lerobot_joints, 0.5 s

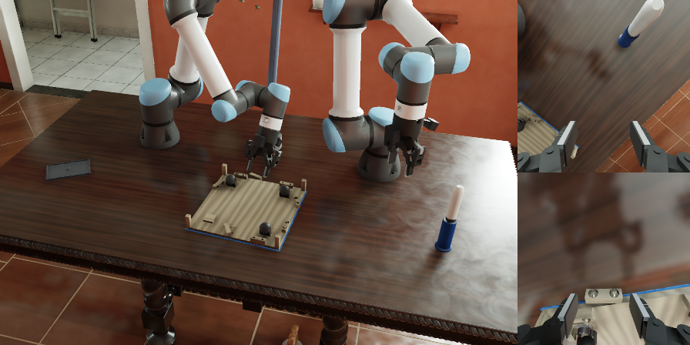R joints 67 18 127 145 116 88, 211 13 33, 41 -16 -90, 36 93 0, 62. L joints -26 -13 109 96 90 -76, 469 469 296, -1 0 -100, 77 64 -1, 63. Camera 1724 401 1075, -80 -20 -56, -25 97 1
{"right_j1.pos": 67.2, "right_j2.pos": 17.7, "right_j3.pos": 127.0, "right_j4.pos": 145.2, "right_j5.pos": 116.0, "right_j6.pos": 88.3, "right_grip.pos": 72, "left_j1.pos": -25.8, "left_j2.pos": -13.4, "left_j3.pos": 109.3, "left_j4.pos": 95.8, "left_j5.pos": 90.1, "left_j6.pos": -76.0, "left_grip.pos": 73}

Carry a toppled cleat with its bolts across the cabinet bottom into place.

{"right_j1.pos": 67.3, "right_j2.pos": 18.6, "right_j3.pos": 127.3, "right_j4.pos": 146.5, "right_j5.pos": 116.0, "right_j6.pos": 88.3, "right_grip.pos": 40, "left_j1.pos": -25.8, "left_j2.pos": -13.4, "left_j3.pos": 109.3, "left_j4.pos": 95.8, "left_j5.pos": 90.1, "left_j6.pos": -76.0, "left_grip.pos": 73}
